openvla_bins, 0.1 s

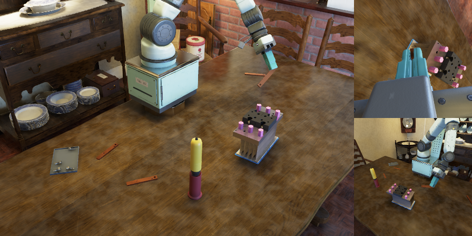R 395 -212 1470, 38 93 -2, 15 -8 -99, 5. Camera 877, 0 -84 -55

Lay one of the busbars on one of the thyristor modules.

124 130 120 115 129 123 0
